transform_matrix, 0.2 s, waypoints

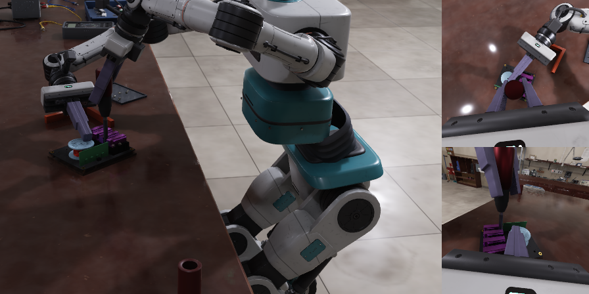R 552 91 59, -25 91 -34, 96 26 1, 0. L 519 89 158, 39 -18 -90, -42 -91 0, 37. Base. Camera 589 1675 758, -20 -88 -42, -98 21 4
right matrix: -0.094 0.965 -0.246 0.552 0.322 0.263 0.909 0.091 0.942 0.006 -0.336 0.059; gripper: 0.000
left matrix: 0.817 -0.423 0.391 0.519 -0.382 -0.906 -0.182 0.089 0.431 -0.001 -0.902 0.158; gripper: 0.037
base: 0.000 0.000 0.000

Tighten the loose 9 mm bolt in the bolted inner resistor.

right matrix: -0.094 0.965 -0.246 0.553 0.329 0.263 0.907 0.091 0.940 0.004 -0.342 0.056
left matrix: 0.819 -0.423 0.387 0.519 -0.382 -0.906 -0.183 0.089 0.428 0.002 -0.904 0.155; gripper: 0.026
